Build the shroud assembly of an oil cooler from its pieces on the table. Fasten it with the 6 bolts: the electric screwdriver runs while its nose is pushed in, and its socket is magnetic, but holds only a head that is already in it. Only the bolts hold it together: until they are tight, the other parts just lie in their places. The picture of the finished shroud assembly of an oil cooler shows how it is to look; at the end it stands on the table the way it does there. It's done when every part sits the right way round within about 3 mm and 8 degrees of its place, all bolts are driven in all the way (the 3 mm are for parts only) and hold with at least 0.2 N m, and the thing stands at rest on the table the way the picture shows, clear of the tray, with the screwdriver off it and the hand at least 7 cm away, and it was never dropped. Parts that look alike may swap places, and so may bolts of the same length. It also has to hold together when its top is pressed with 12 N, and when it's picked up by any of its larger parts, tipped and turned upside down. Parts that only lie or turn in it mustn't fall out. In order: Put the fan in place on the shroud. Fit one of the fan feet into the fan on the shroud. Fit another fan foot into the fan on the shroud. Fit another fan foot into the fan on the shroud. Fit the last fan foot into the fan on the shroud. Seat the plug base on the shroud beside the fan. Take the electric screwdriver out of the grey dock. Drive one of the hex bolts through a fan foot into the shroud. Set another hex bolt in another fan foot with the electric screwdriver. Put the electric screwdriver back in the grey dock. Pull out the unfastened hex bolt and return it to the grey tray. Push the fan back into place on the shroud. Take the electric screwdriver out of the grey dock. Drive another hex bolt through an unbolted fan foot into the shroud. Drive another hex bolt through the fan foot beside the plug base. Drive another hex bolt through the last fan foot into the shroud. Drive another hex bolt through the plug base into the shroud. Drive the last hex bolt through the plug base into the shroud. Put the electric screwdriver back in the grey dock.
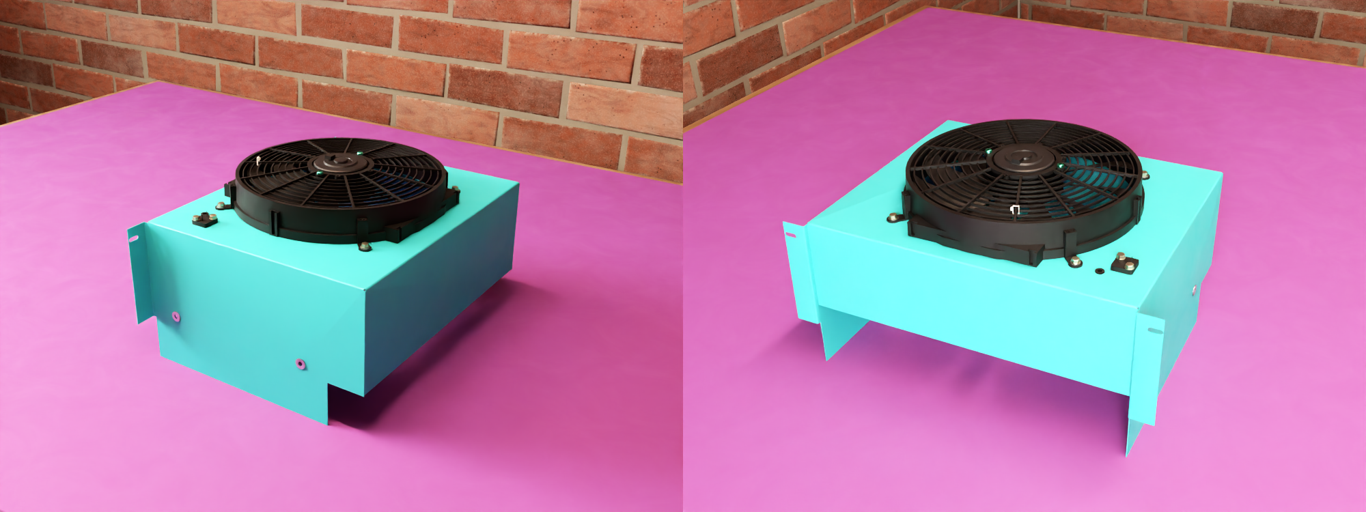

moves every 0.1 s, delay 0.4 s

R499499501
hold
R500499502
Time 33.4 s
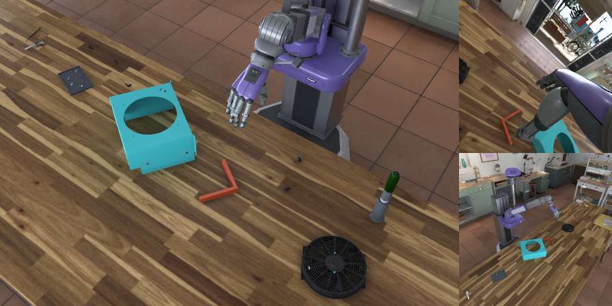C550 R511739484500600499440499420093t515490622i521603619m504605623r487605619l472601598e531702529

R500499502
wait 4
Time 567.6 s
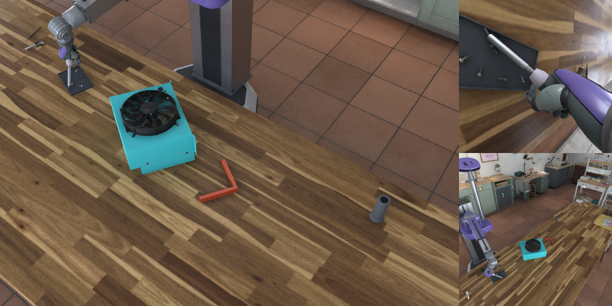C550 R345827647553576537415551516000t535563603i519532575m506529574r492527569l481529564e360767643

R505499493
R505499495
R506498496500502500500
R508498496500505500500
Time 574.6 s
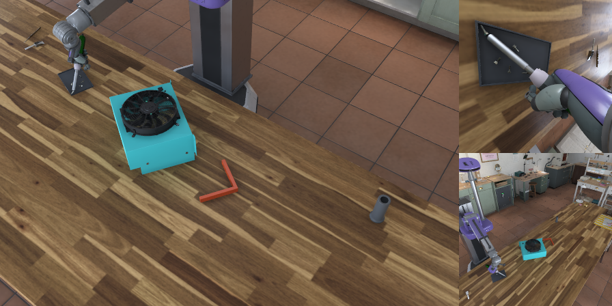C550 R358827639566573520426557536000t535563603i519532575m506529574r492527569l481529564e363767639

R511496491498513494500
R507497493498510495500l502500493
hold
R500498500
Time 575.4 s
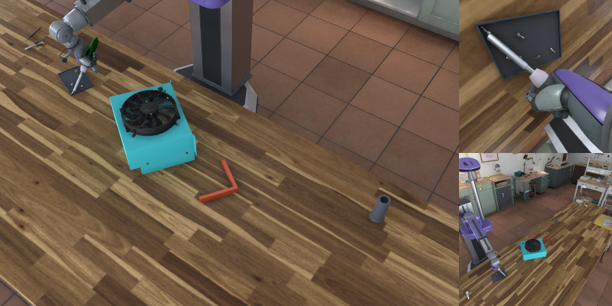C550 R368825631579561490454569555000t535563603i519532575m506529574r492527569l481529564e360768640

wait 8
Rl502501493
hold
hold
hold
hold
hold
hold
hold
R499498500
R499498499
R499498499
R499499499
hold
R499499500
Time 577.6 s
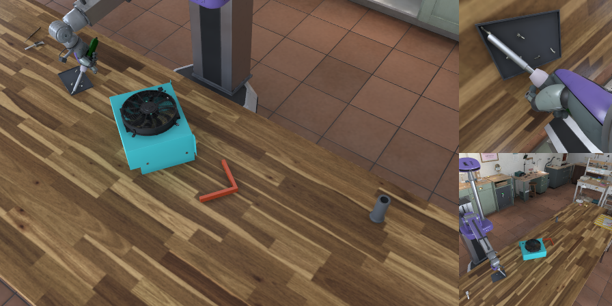C550 R368824631579561490454569555000t535563603i519532575m506529574r492527569l481529564e360768640

hold
R500499501
R501500501
hold
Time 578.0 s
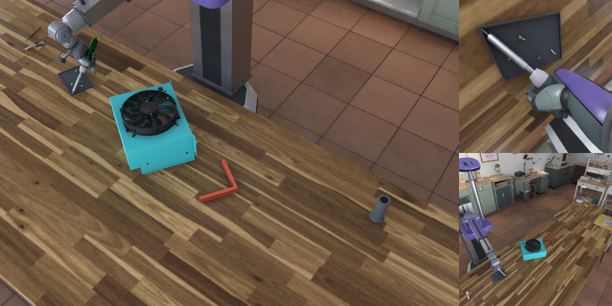C550 R367825630579561490454569555000t535563603i519532575m506529574r492527569l481529564e360768639

R500500501
R499500502500499502500
R498502503503496507500
R497503505506492512500
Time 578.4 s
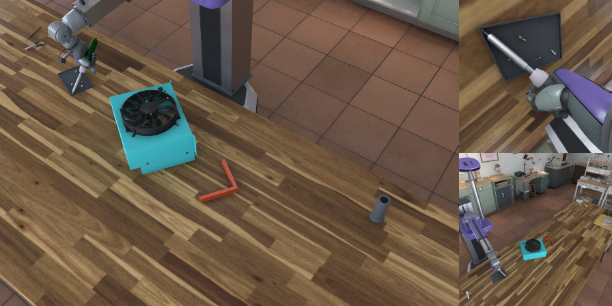C550 R367825630579561490454569555000t535563603i519532575m506529574r492527569l481529564e360768639

R496503506507490515500
R495502506507490515500
R495502506507490515500
R496501505506491513500l502500493
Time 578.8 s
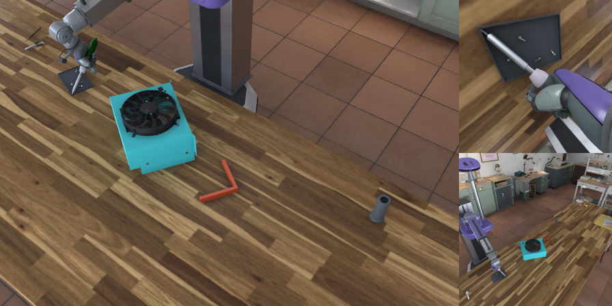C550 R367826631575566495447565555000t535563603i519532575m506529574r492527569l481529564e363768638

R498499502503496506500
R501498499499502498500
R503497498496507491500
R505496497494508488500
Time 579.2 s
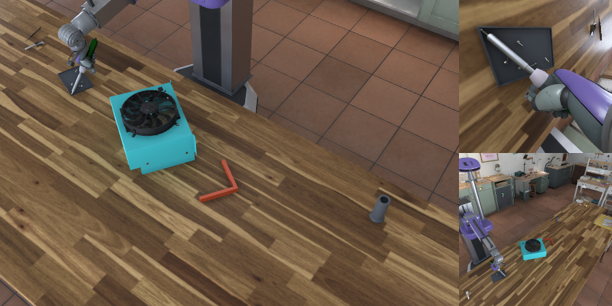C550 R364828634560579511428547551000t535563603i519532575m506529574r492527569l481529564e372768635

R503495496495507490500
R501495498
R498497500501498503500
R496499502504493509500
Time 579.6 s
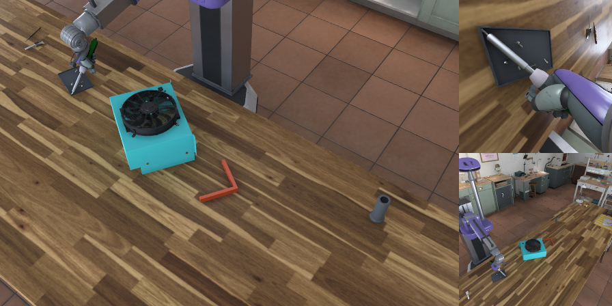C550 R365828633565576507433552553000t535563603i519532575m506529574r492527569l481529564e368768636

R495500503506492512500
R496499502504494510500
R499497499500499502500
R502495498497503495500
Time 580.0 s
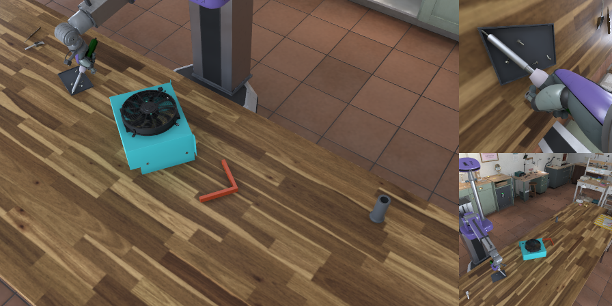C550 R365827632567574505436555553000t535563603i519532575m506529574r492527569l481529564e368767635

R501496498498503495500
R500498499499501498500
R500499500l502501493
hold
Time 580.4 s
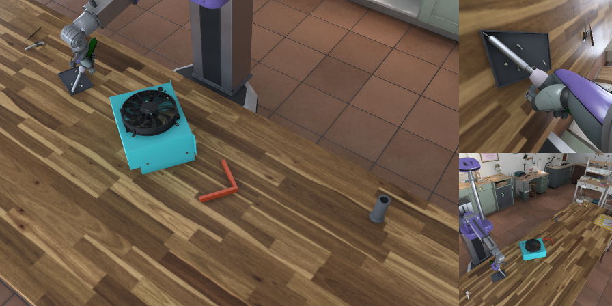C550 R364826633561579510429548552000t535563603i519532575m506529574r492527569l481529564e370766634

hold
hold
hold
hold
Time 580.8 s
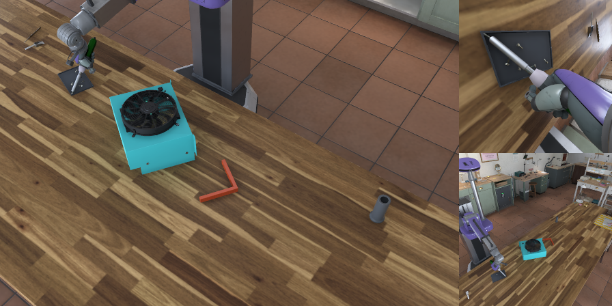C550 R364826632564577508432551553000t535563603i519532575m506529574r492527569l481529565e369766634

hold
hold
hold
hold
hold
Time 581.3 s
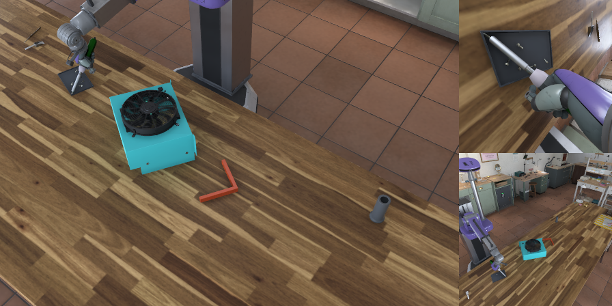C550 R364826632564577508432551553000t535563603i519532575m506529574r492527569l481529565e369766634

hold
Rl502500492
hold
hold
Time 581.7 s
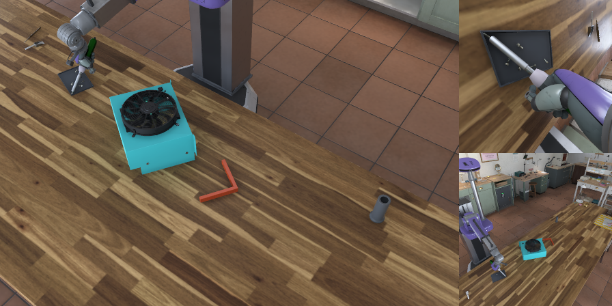C550 R364826632564577508432551553000t535563603i519532575m506529574r492527569l481529564e369766634

hold
hold
hold
hold
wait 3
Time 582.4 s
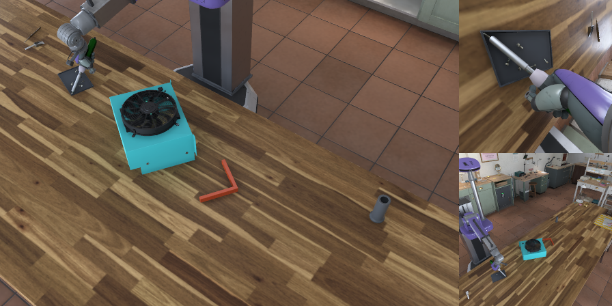C550 R364826632564577508432551553000t535563603i519532575m506529574r492527569l481529564e369766634

hold
hold
Rl502501493
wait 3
R499499501500499501500
R498499502502496505500
R498499502503496506500
R500498499500500501500
R502497498497503495500
R502496497496505492500
R501496498497504494500
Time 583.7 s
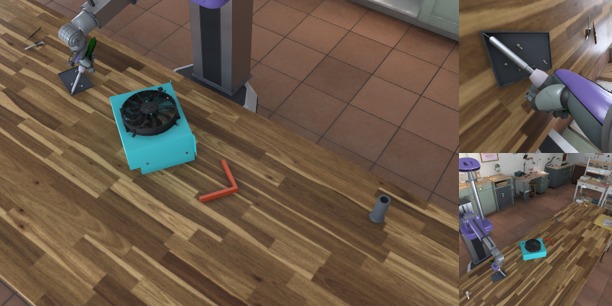C550 R364826633560579512428547552000t535563603i519532575m506529574r492527569l481529564e371766634

R499498500500500500500
R498500502502497504500
R499499501501497504500
hold
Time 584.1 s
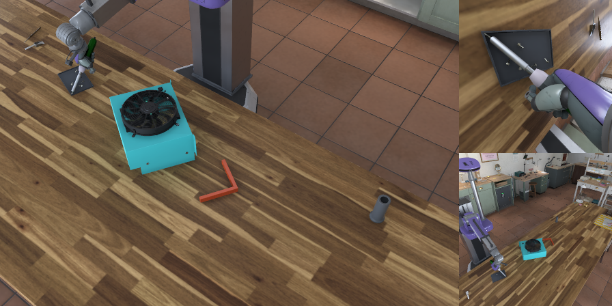C550 R365825631567574505436554554000t535563603i519532575m506529574r492527569l481529565e367766635

hold
hold
Rl502500492
hold
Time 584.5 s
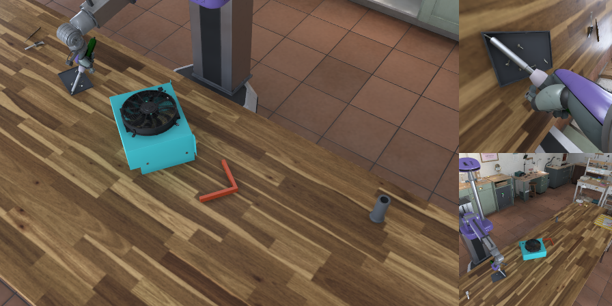C550 R364825632564577508432551553000t535563603i519532575m506529574r492527569l481529564e369766634

hold
hold
hold
hold
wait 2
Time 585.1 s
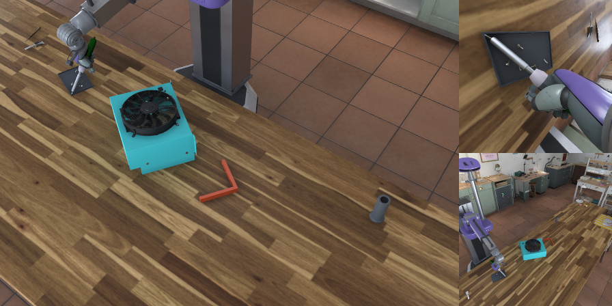C550 R364825632564577508432551553000t535563603i519532575m506529574r492527569l481528564e369766634

hold
hold
hold
hold
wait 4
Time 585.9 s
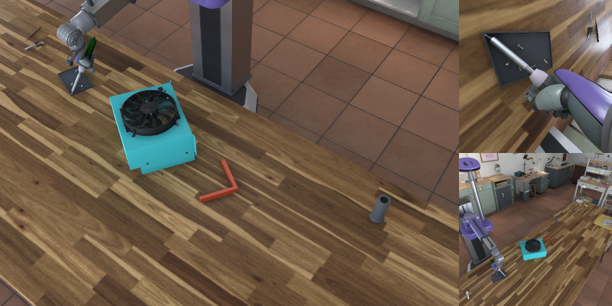C550 R364825632564577508432551553000t535563603i519532575m506529574r492527569l481528564e369766634

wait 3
R499499501500499501500
R498499502502497504500
R497499502503495506500
R499498500500498502500
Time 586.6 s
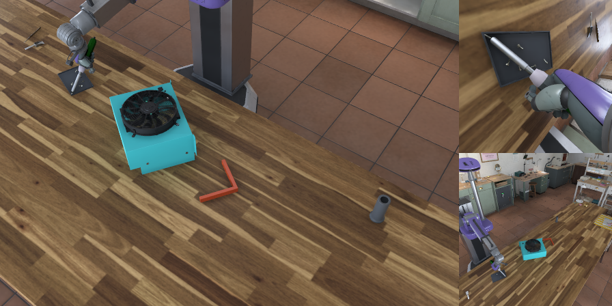C550 R364825632564577508432551553000t535563603i519532575m506529574r492527569l481528564e369766634

R502497498497503496500
R502496497496505493500
R502496497497504493500
R500497499499501498500
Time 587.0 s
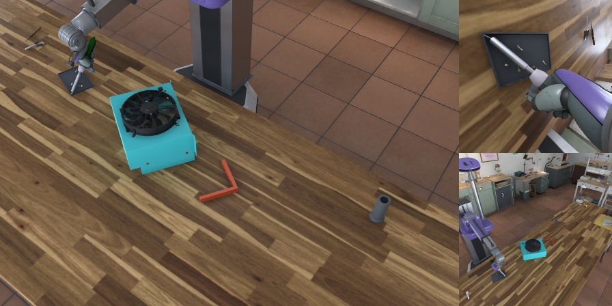C550 R363826632560579512428546552000t535563603i519532575m506529574r492526569l481528564e370766633

R498499501501497503500
R498500502502497504500
hold
R500499500500499501500
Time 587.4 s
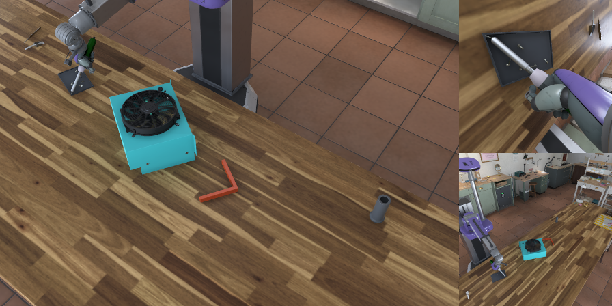C550 R364824631567574505436554554000t535563603i519532575m506529574r492526569l481528564e367765634

hold
Rl502501493
hold
hold
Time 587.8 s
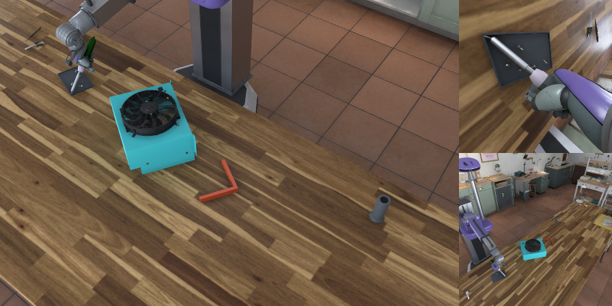C550 R364825631564576508433551553000t535563603i519532575m506529574r492526569l481528564e368766634

hold
hold
hold
hold
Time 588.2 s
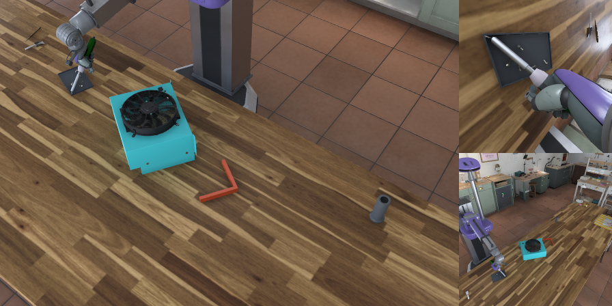C550 R364825631564577508432551553000t535563603i519532575m506529574r492526569l481529564e368765634

hold
hold
hold
hold
hold
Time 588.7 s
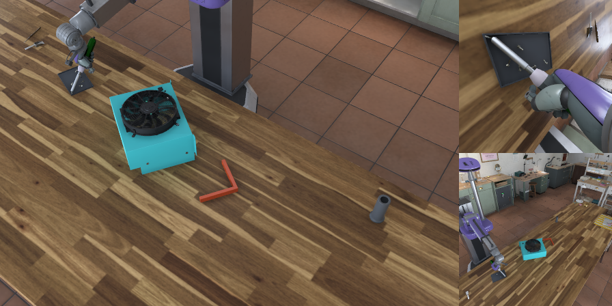C550 R364825631564577508432551553000t535563603i519532575m506529574r492526569l481529564e368765634

hold
hold
hold
hold
hold
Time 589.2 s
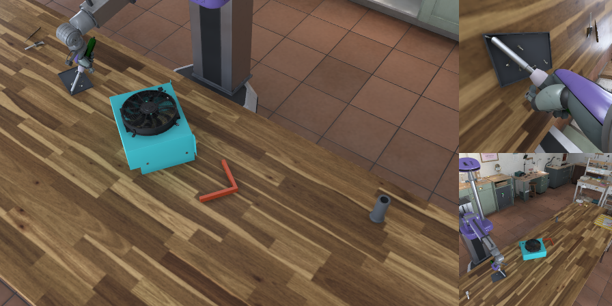C550 R364825631564577508432551553000t535563603i519532575m506529574r492527569l481529564e368765634

hold
Rl502500492
hold
R500498501
hold
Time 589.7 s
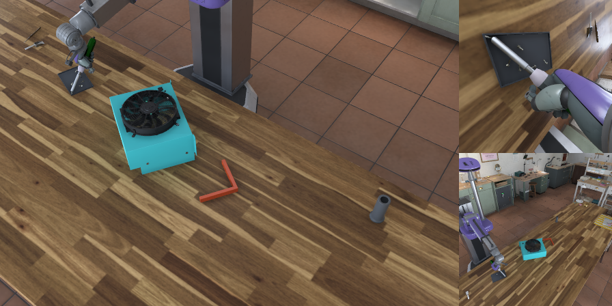C550 R364825631564577508432551553000t535563603i519532575m506529574r492527569l481529564e368765634

R501497501
R501496501
R500496502
R500495502
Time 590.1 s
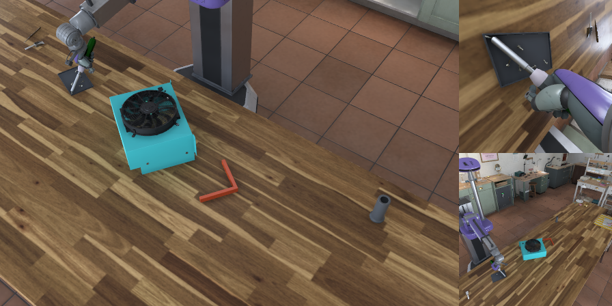C550 R364825631564577508432551553000t535563603i519532575m506529574r492526569l481528564e368765634

R501493503
R501491503
R501492502
hold
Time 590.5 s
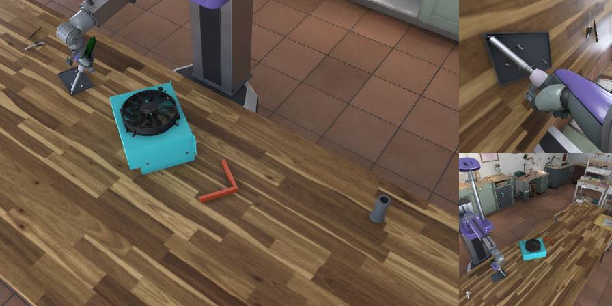C550 R364824632564577508432551553000t535563603i519532575m506529574r492526569l481528564e369764634

R500498501l502501493
hold
hold
hold
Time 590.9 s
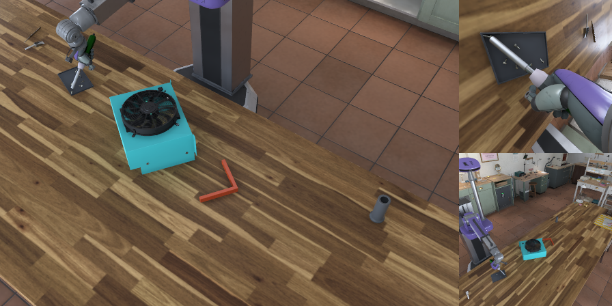C550 R364821632564577508432551553000t535563603i519532575m506529574r492526569l481528564e369762635

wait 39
Rl502501492
hold
hold
hold
R498498502499497501500
R495497503498493501500
R489496506498488501500
R482497509498484501500
R477500513498482501500
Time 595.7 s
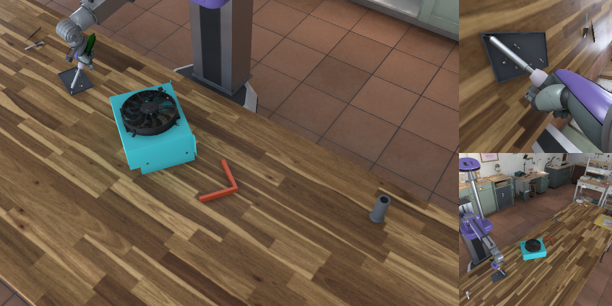C550 R364821633564577509431551552000t535563603i519532575m506529574r492526569l481529564e369762635

R473502515498481501500
R473503515498481501500
R475504513499482501500
R481505510500484501500
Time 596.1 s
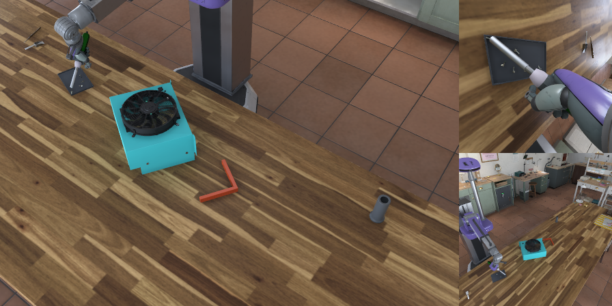C550 R357821636560577520422552535000t535563603i519532575m506529574r492526569l481529564e366762637

R488505507500487501500
R495502503500492501500
R498500502500496501500
R500499501
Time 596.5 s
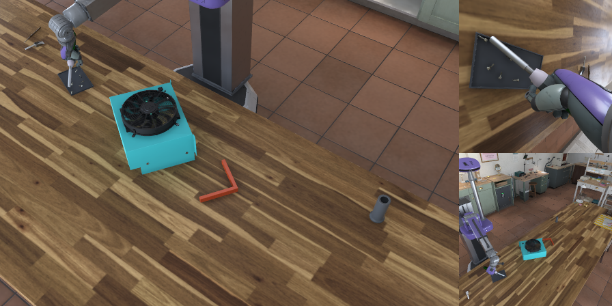C550 R347823642553578534416552513000t535563603i519532575m506529574r492526569l481529564e361763641

hold
hold
hold
hold
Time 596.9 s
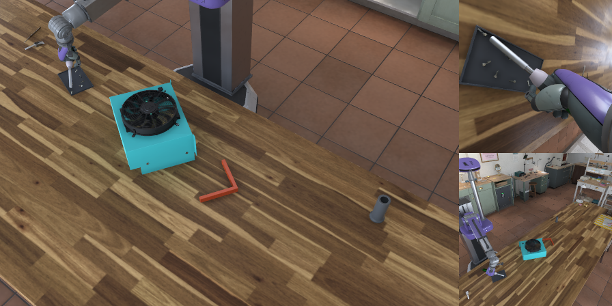C550 R345824643550578538415552506000t535563603i519532575m506529574r492526569l481529564e361764642

hold
hold
hold
hold
hold
hold
hold
hold
Rl502500493
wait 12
Rl502501492
hold
hold
hold
hold
hold
hold
hold
hold
R500499500499500501500
R498501500499497504500
R496503499499495508500
R496504498499493511500
R496504498498493512500
R498504498498495509500l502501493
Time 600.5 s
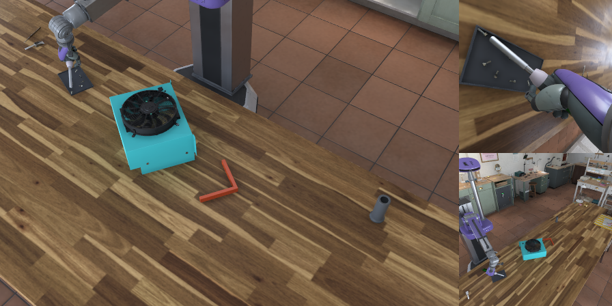C550 R345824643549578538414551506000t535563603i519532575m506529574r492526569l481529564e362765642

R499503498
R500501499500499502500
hold
hold
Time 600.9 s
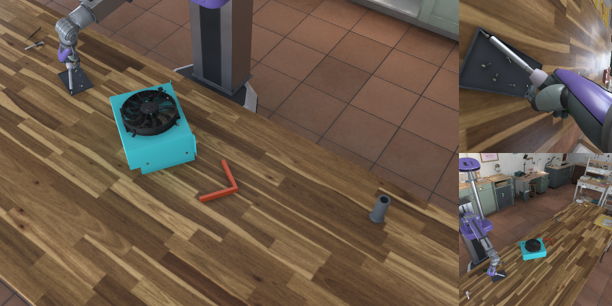C550 R343827642534585541408539497000t535563603i519532575m506529574r492526569l481529564e368767642

hold
hold
hold
hold
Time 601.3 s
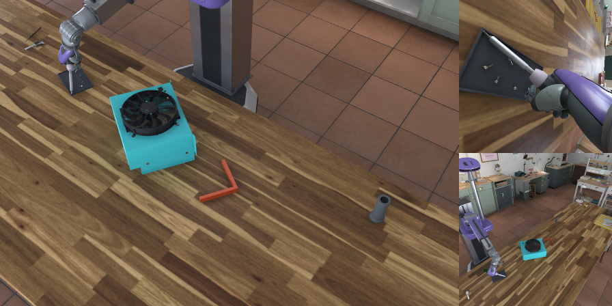C550 R343828641531586541407536496000t535563603i519532575m506529574r492526569l481529564e369767642

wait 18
R500499500
Rl502500492
R500499499
hold
R501498499
hold
R500499500
R500500500
R500500500
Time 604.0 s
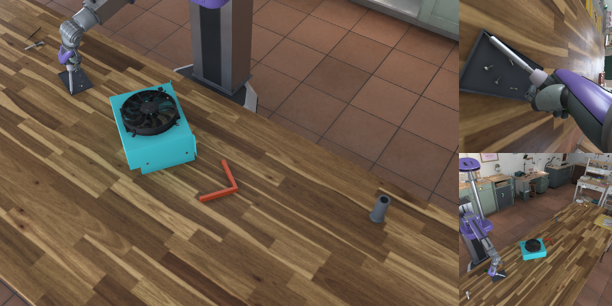C550 R343828641531586541407536496000t535563603i519532575m506529574r492526569l481528564e369768642

R500500501
R500500501l502501493
R500500501500501499500
R503499500500504495500
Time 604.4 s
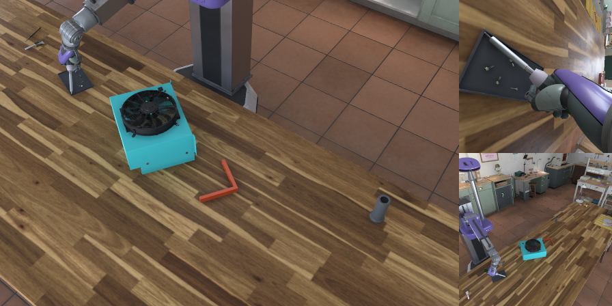C550 R343828641532586541407536496000t535563603i519532575m506529574r492526569l481528564e369768641

R505497499501506491500
R506496499502507488500
R506496499502508487500
R506496499502508487500
